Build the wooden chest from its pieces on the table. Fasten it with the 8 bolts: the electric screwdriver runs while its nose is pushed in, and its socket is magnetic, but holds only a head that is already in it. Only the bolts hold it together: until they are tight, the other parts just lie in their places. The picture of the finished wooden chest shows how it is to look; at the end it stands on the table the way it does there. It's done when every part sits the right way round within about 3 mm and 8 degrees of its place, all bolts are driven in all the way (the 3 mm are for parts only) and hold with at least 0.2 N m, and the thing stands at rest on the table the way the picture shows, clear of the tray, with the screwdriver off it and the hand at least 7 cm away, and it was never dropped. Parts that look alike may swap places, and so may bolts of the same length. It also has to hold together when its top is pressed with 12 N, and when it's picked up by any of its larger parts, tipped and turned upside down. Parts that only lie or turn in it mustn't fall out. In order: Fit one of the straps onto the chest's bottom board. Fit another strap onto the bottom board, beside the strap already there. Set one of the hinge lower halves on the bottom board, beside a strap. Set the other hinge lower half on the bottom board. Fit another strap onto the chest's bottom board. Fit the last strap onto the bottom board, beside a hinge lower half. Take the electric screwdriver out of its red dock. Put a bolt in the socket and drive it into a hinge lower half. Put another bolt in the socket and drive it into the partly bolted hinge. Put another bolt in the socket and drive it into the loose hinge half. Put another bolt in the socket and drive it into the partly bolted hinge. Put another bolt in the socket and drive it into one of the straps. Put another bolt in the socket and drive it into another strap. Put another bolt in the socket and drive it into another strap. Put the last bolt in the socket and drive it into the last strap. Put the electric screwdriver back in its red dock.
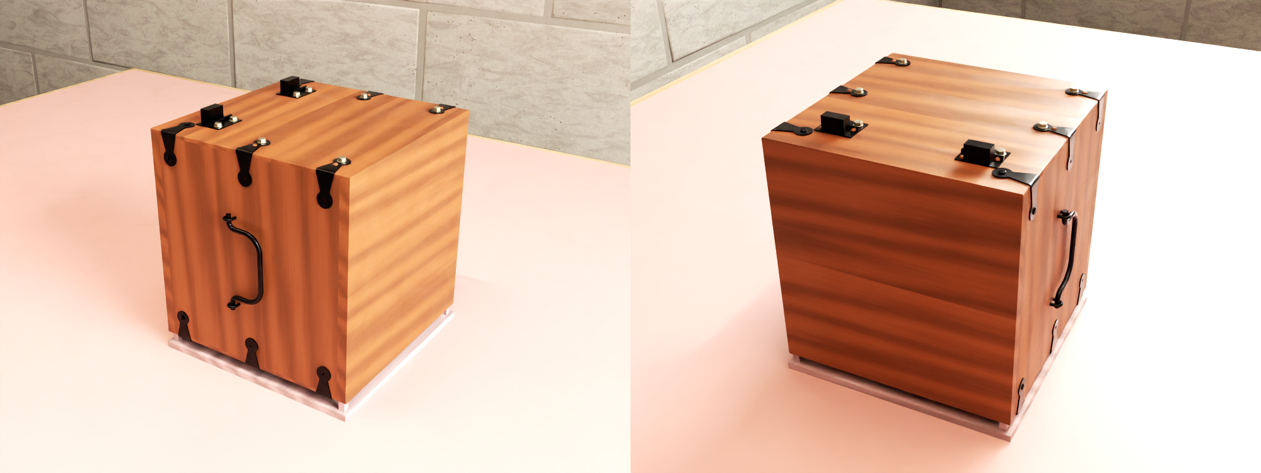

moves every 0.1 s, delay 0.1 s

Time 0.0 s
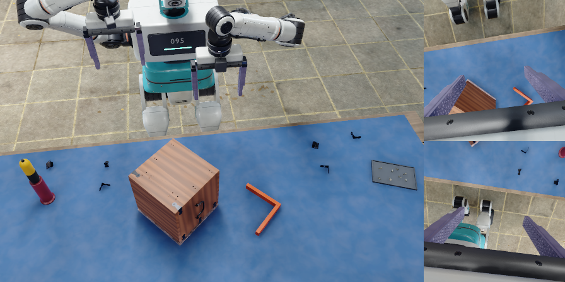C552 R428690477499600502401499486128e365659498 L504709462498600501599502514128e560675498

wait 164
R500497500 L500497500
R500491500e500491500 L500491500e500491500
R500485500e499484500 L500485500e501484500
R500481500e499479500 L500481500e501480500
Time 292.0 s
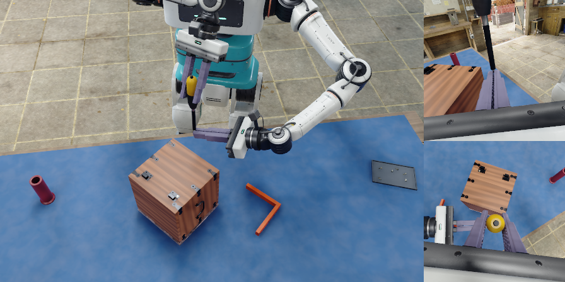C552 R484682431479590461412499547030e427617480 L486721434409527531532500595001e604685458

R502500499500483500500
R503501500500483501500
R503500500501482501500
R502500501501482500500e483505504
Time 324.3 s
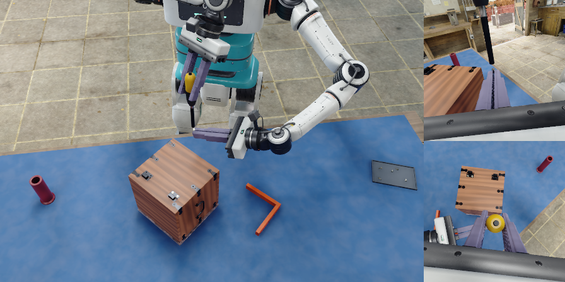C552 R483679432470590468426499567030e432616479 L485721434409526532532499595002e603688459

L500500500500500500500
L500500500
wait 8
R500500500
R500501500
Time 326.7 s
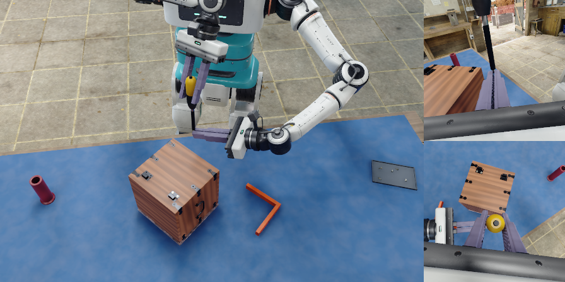C552 R484682431477590462413499550030e427618478 L485721434409526532533500595001e603688459

R502501498501482500500
R502501499500482500500e485503503
R503501500500482501500
R503501501500483501500
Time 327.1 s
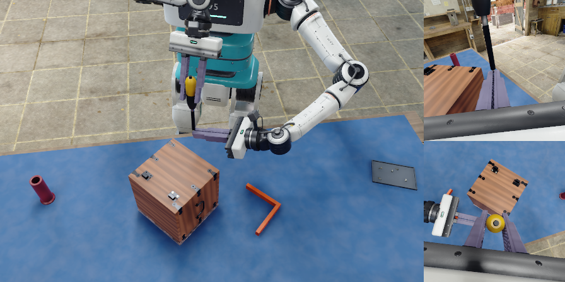C552 R485682431489590457403499524030e419619480 L485721434409526532533500595001e603688459

R502501501501483500500
R501501500501482500500
R501501500501482500500
R501501500500482500500
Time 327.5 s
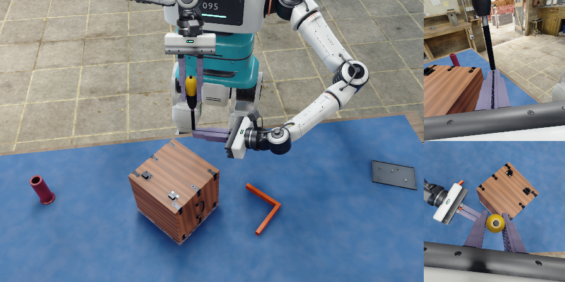C552 R485682431501590456400499497030e412623481 L485721434409526532533500595002e603688459

R502501500500482501500
R503501501500483501500
R503501501500483501500
R502500502500482501500
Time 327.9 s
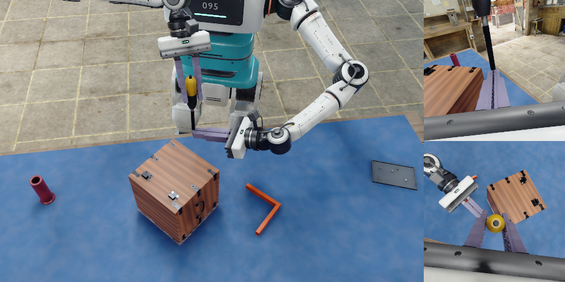C552 R486682431513590458405499469030e405627482 L485721434409526531533500595001e603688459

R501500502501482500500
R500501501501482500500e490509503
R501501501500487501500
R500501500500499501500
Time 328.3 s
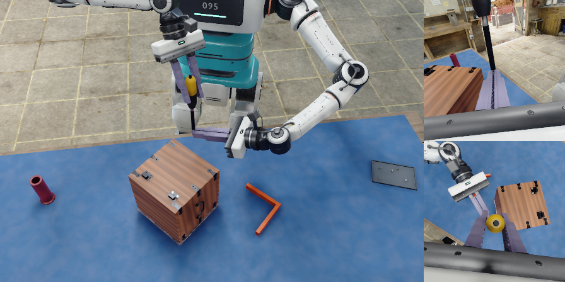C552 R487682431524590463417499444030e400632483 L485721434409526532533500595002e603688459

R499501499500509501500
R498501499500511501500
R498501500500508501500
R499501500500504501500
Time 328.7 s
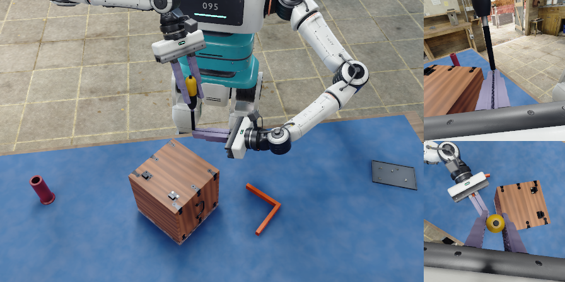C552 R487682431522590461414499450030e401631483 L485721434409526532533500595002e603688459

hold
hold
hold
R499501500
hold
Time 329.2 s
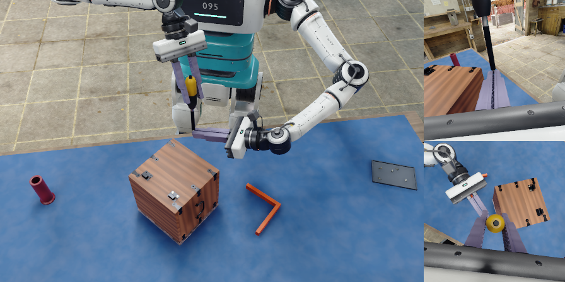C552 R487682431520590461412499453030e402630483 L485721434409526532533500595002e603688459

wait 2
R500500500
R500499500
R499496499501505501500
R498493499501511501500
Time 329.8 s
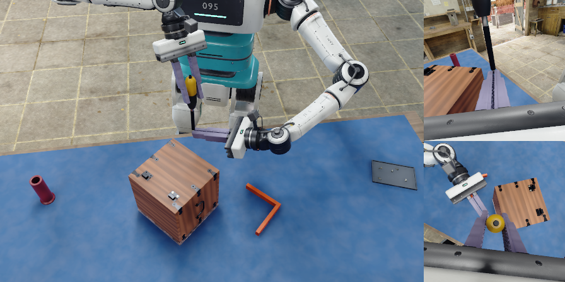C552 R487682431520590461412499453030e402630483 L485721434409526532533500595002e603688459

R498492499500526501500
R497493499499542500500
R496495500499549500500e543472496
R494498501500550500500
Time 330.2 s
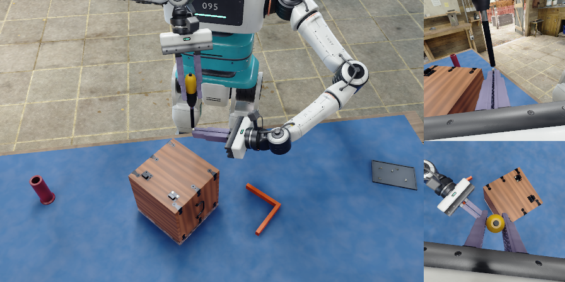C552 R486680431503590457400498490030e411623481 L485721434409526532533500595002e603688459

R495499502500545500500
R496499502499536499500 L500501500
R497498502499525499500
R498499502499515500500
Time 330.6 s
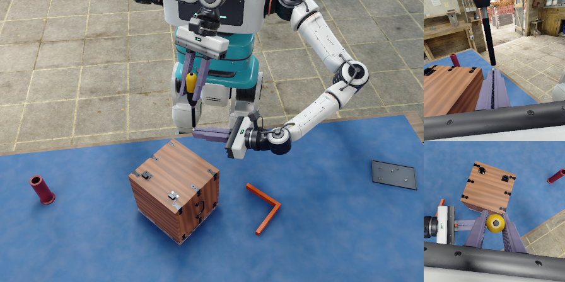C552 R484679431475590464416498555030e429616479 L485721434409526532533500595002e603688459

R500499501499507500500
R500499500
hold
R500500500500500500500
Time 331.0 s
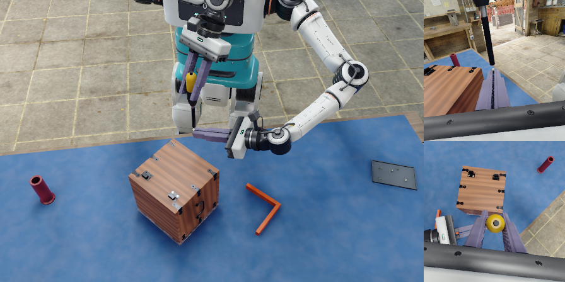C552 R484679432470590468425499567030e433615479 L485721434409526532533500595002e603688459

hold
hold
hold
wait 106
R500501501
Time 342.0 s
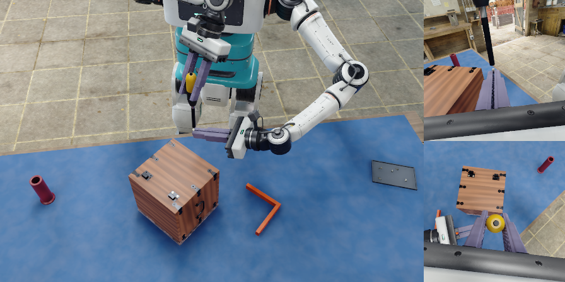C552 R484679431470590468425499567030e433615479 L485721434409526532533500595002e603688459

R500503501
R500504500
R499504500 L500499500
R499504500
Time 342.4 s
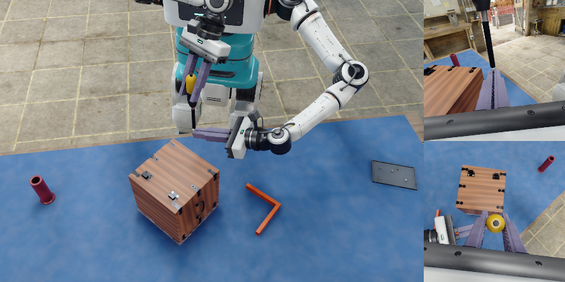C552 R484681432470590468425499567030e433616478 L485721434409526532533500595002e603688459

R499503500e501499501
R500502501
R501501501
R502501500501493500500
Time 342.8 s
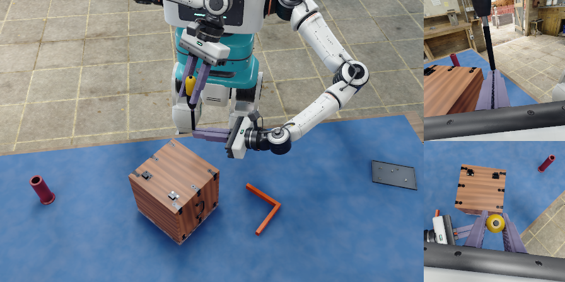C552 R483682432470590468426499567030e432616479 L485721434409526532533500595002e603688459

R503502500501486500500
R502502500500483500500
R501501500501482499500
R501500500501482500500
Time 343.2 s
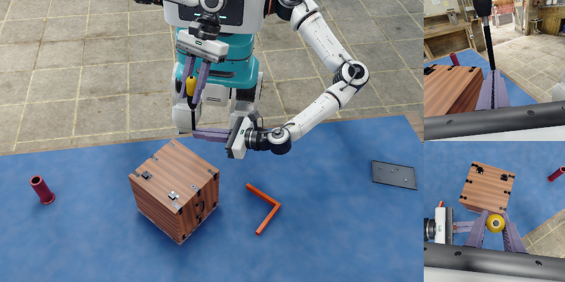C552 R484682432477589461413499550030e428616479 L485721434409526532533500595002e603688459

R502501499501482500500
R502501499501482500500
R503501500501482500500
R503501501501482500500
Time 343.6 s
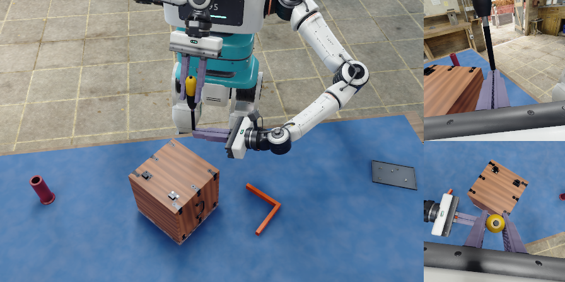C552 R485682431489589457403499523030e420619480 L485721434409526532533500595001e603688459

R502501501501482500500e484505503
R501501501501483500500
R501501501501483500500
R501501500501482500500
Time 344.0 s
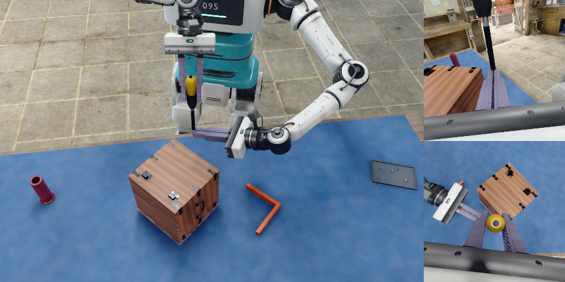C552 R485682431501589455400499496030e413621481 L485721434409526532533500594001e603687459

R502501499501482500500
R502501500501483501500
R503501502501482501500
R503501502501482500500
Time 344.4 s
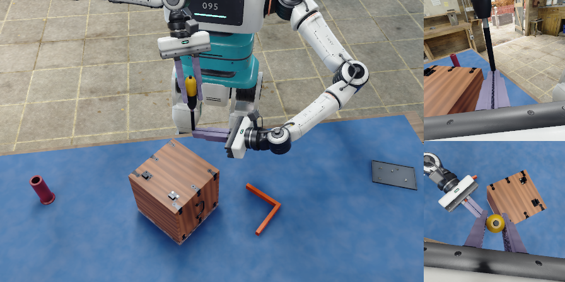C552 R486682431513589457405499468030e406626482 L485721434409526532533500595002e603688459

R502500502501482500500
R502500502501482501500
R502501502501484501500
R500501501501495500500
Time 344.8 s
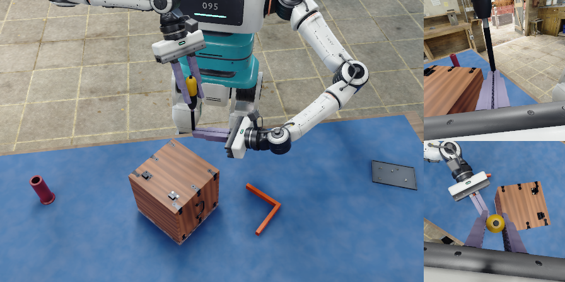C552 R487683432524589462418498443030e400631483 L485721434409526532533500594001e603688459

R498501500501506500500e503494501
R499501500501510501500
R499501500501510501500
hold
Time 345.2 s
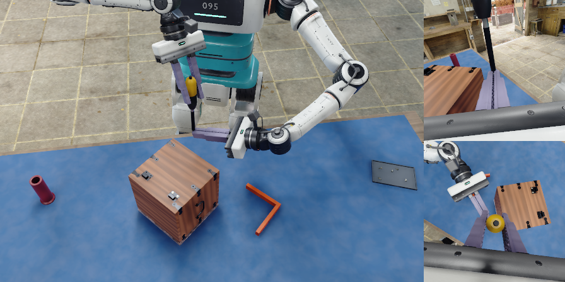C552 R487683431522590461414499449030e401631483 L485721434409526532533500594001e603688459

R499501500501502500500
R499500501
hold
hold
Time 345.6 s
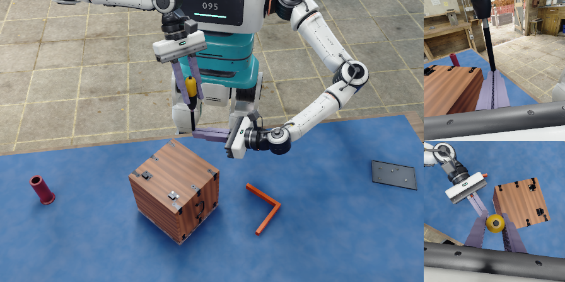C552 R487683431521589460412499453030e401630483 L485721434409526532533500594001e603688459

hold
hold
hold
L500500500500500500514
L500500500500500500508
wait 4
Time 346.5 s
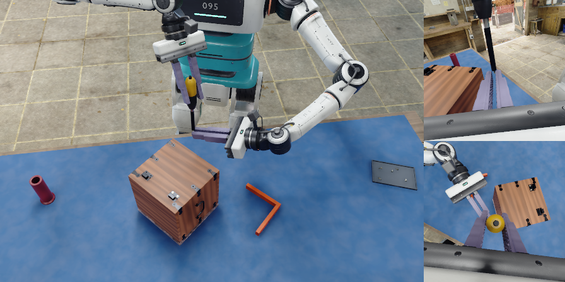C552 R487683432520590461412499452030e401630483 L485721434409526532533500594009e603688459

hold
hold
hold
hold
hold
hold
hold
R500500500
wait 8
R500498500 L501500499
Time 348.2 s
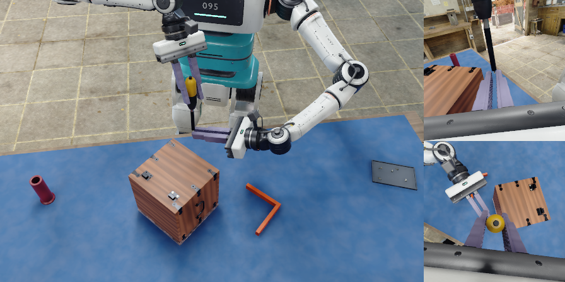C552 R487683431520590461412499452030e402630483 L485721434409526532533500594008e603688459

R500496500 L504501498
R498490497500502500500 L509504497
R493478491501507501500 L518509496501500499500
R487472484502513501500 L529513495502499497500
